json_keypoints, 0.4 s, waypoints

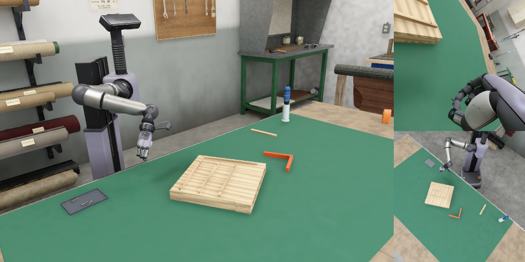R 295 -528 89, -17 -1 -99, 2 -100 1, 0, tips 15 33 90, 16 45 91, 6 36 58, -8 35 52. Base. Camera 648 -1636 654, -11 92 -37, 99 10 -4
{"arm": {"points": [314.8, -527.0, 207.4, 294.6, -517.9, 89.1, 294.9, -537.9, 89.2], "thumb": [14.7, 33.4, 89.9], "index": [15.8, 44.6, 91.3], "middle": [5.7, 36.2, 58.1], "ring": [-8.3, 34.9, 51.8]}, "base": [0.0, 0.0, 0.000]}

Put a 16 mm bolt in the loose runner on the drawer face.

{"arm": {"points": [372.3, -480.3, 207.3, 347.6, -477.4, 89.5, 353.2, -496.7, 89.6], "thumb": [14.9, 34.5, 89.2], "index": [15.8, 43.9, 91.0], "middle": [5.6, 36.3, 57.5], "ring": [-8.3, 35.2, 51.0]}, "base": [0.0, -0.1, 0.000]}
